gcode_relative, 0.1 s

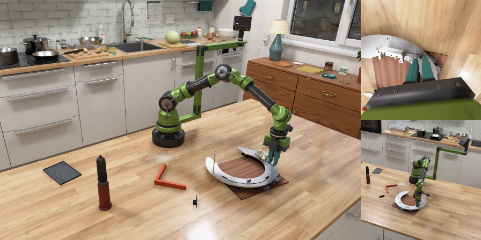R 500 197 61, 0 0 -100, 97 26 0, 12. Camera 1101 -796 747, -71 56 -42, 61 79 3

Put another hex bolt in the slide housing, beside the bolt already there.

G91 G1 X0.1 Y0.0 Z-1.4
